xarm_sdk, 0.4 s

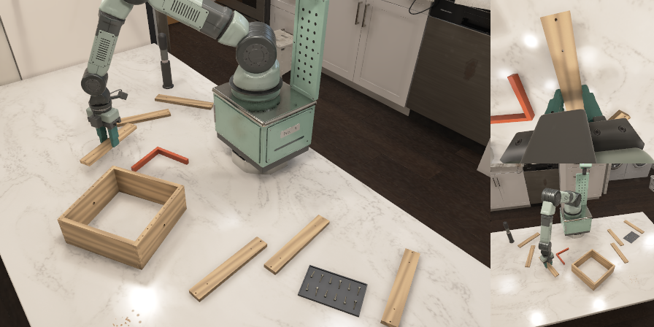R 390 -317 57, 0 0 -100, 44 -90 0, 37. Camera 762 914 913, -48 -62 -62, -79 61 0
arm.set_servo_cartesian([389.9, -317.4, 57.2, -179.8, 0.1, 25.9])
arm.set_gripper_position(336)

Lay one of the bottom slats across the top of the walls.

arm.set_servo_cartesian([446.7, -262.8, 102.9, -179.9, 0.1, 43.5])
arm.set_gripper_position(0)
